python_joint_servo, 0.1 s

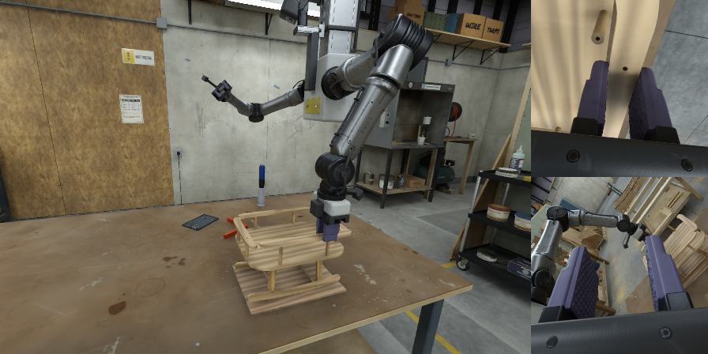R joints 61 41 -53 105 137 -41 167, 516 -59 614, 1 100 0, 71 -1 -70, 42. L joints -27 101 -36 96 104 -27 6, 238 633 217, 0 -3 -100, -18 98 -3, 21. Torso joints 543. Base. Camera 492 1196 519, -15 -96 -25, -99 15 3
right.servo_j([1.058, 0.722, -0.932, 1.837, 2.385, -0.715, 2.914])
right.gripper.move(0.042)
left.servo_j([-0.472, 1.763, -0.624, 1.676, 1.817, -0.463, 0.097])
left.gripper.move(0.021)
torso.move(0.543)
base.move(0.000, 0.000, 0.000)

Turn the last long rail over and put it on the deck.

left.servo_j([-0.515, 1.744, -0.582, 1.667, 1.716, -0.462, 0.200])
left.gripper.move(0.016)
